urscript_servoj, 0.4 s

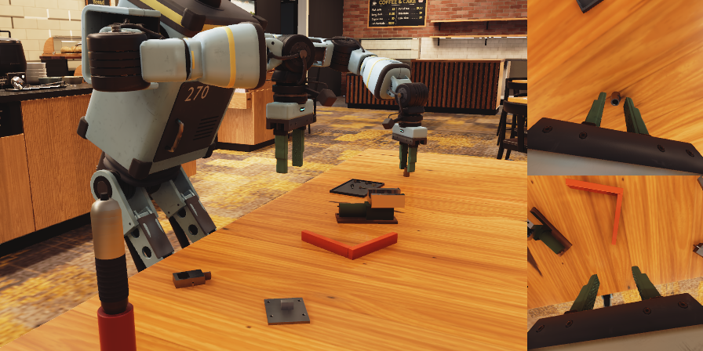R joints 111 54 -84 108 87 -92 54, 486 -271 151, 0 0 -100, 0 -100 0, 58. L joints 115 47 -110 80 -88 68 -101, 569 344 30, 0 -1 -100, -71 70 0, 32. Torso joints 400. Base. Camera 919 -1163 369, -47 85 -24, 88 48 -1
servoj([1.9363, 0.9415, -1.4638, 1.8937, 1.5201, -1.6098, 0.9461]) # right
rq_move(120) # right
servoj([2.0055, 0.8192, -1.9195, 1.3957, -1.5279, 1.1955, -1.7706]) # left
rq_move(180) # left
set_torso([0.400])
set_base([0.000, 0.000, 0.0000])

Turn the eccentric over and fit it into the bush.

rq_move(254) # left
